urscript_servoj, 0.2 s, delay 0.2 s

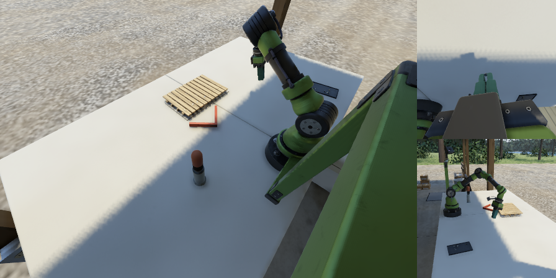R joints 1 55 -60 86 7 85 -102, 322 -313 840, -29 -8 -95, 25 -97 0, 6. Camera 29 445 1297, 40 -44 -80, -74 -67 0
servoj([0.0198, 0.9559, -1.0462, 1.4938, 0.1185, 1.4855, -1.7732])
rq_move(238)

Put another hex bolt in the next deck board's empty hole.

servoj([-0.1832, 0.8312, -1.0389, 1.6478, 0.3169, 1.3590, -1.7049])
rq_move(255)
